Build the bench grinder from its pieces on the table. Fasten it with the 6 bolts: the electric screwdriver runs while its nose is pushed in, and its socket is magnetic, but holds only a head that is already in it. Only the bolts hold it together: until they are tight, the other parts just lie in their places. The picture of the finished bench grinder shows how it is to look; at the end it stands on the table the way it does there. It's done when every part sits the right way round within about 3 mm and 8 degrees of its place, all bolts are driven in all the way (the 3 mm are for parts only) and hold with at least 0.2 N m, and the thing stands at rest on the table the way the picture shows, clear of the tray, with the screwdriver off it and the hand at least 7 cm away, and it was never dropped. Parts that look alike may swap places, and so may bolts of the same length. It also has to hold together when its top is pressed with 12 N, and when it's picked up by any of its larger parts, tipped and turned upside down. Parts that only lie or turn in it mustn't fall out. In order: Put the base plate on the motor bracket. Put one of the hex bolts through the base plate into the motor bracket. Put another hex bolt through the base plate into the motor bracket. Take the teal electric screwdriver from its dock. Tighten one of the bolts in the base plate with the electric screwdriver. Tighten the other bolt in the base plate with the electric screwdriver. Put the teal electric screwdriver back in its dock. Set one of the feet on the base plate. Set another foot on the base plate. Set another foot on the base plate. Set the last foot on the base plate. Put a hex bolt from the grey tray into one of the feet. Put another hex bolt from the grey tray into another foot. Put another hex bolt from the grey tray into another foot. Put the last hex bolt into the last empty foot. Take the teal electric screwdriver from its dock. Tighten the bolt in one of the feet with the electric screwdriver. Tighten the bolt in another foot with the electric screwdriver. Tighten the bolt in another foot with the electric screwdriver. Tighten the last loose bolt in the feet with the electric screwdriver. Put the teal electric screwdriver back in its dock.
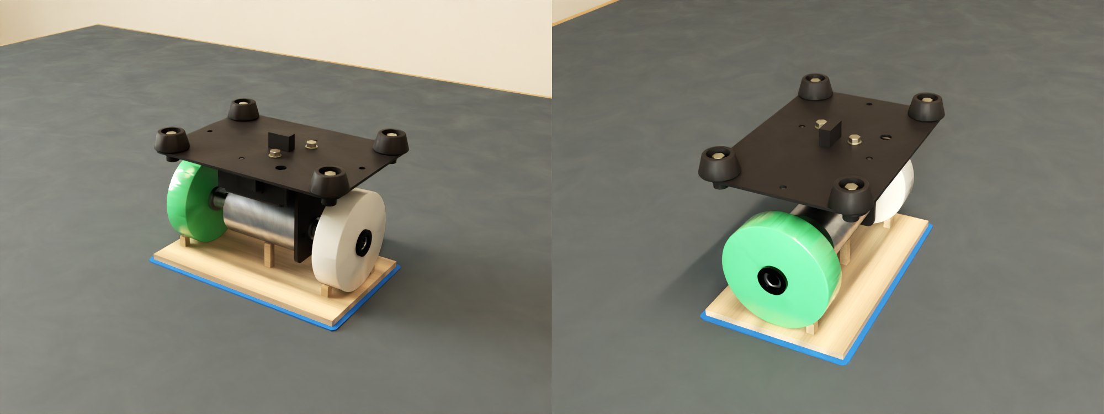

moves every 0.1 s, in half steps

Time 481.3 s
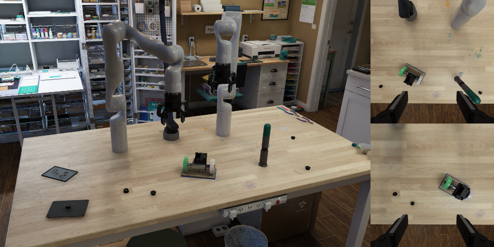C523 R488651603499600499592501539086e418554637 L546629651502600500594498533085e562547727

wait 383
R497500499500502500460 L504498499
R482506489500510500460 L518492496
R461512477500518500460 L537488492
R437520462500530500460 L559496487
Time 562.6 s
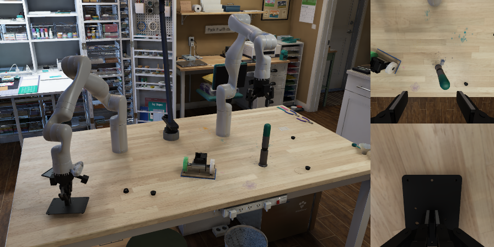C523 R381713532499600500510500400008e384584595 L593644640503600499594498533085e571549715

R528420510500536500500
R544432517501546502500
R553448521501550502500
R564470523502550499500
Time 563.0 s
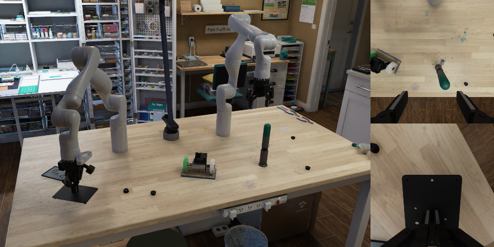C523 R389701536499600501476501403008e392575602 L593644640503600499594498533085e571549715

R567484524500548500500
R568490526500546500500
R569490530500546500500
R568488528500546500500
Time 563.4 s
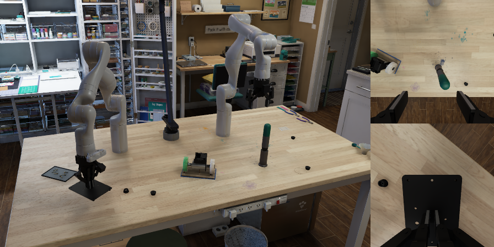C523 R402698541500600501444500417008e403571606 L593644640503600499594498533085e571549715

R568490528500544500500
R568494526501544502500
R567490524501544502500
R569488524500544500500
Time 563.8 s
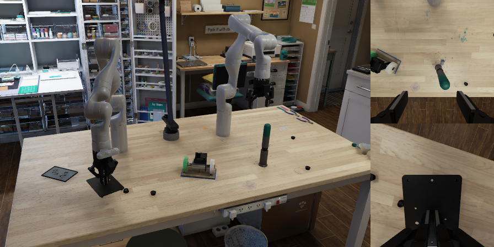C523 R416697547500600500421500439008e414568610 L593644640503600499594498533085e571549715

R567488524500544500500
R566490523500542500500
R566490523500542500500
R564492523502542499500e552496523
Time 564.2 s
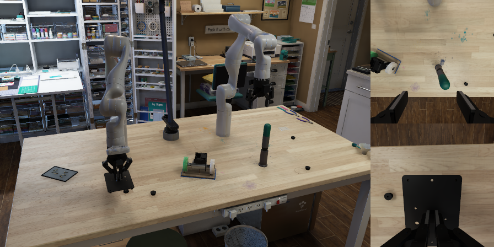C523 R429695552500600500406500467008e424566615 L593644640503600499594498533085e571549715

R565490525500542500500
R564492523501542502500
R565492525501542502500
R567494524500544500500e560504529
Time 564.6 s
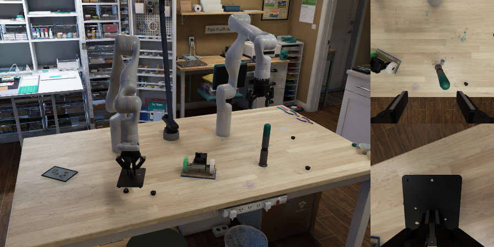C523 R440694557500600500400500494008e434566620 L593644640503600499594498533085e571549715

R572492527500546500500e576506538
R576492532500550500500e586512545
R580490533500552500500e588516549
R579490531500552500500e588522551
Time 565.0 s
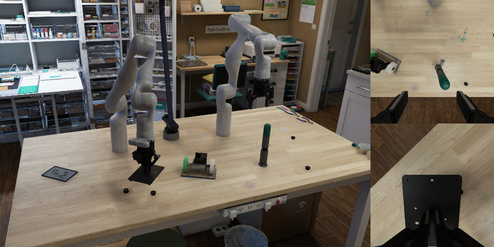C523 R458692566500600500406501535008e451567629 L593644640503600499594498533085e571549715

R581490530501552502500e589528553
R579490531501554502500e587534554
R580492533500554500500e586540556
R579492531500552500500e584546557
